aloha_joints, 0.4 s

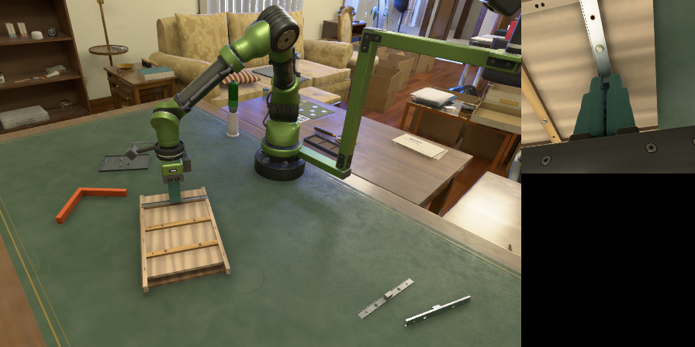R joints -38 35 -50 113 21 57 159, 386 -12 813, 0 0 -100, -43 -90 0, 7. Camera 721 629 1331, -60 -60 -53, -73 69 5
[-0.664, 0.618, -0.867, 1.966, 0.362, 0.993, 2.777, 0.07]

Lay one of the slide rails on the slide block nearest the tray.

[-0.671, 0.623, -0.876, 1.974, 0.380, 0.990, 2.740, 0.00]
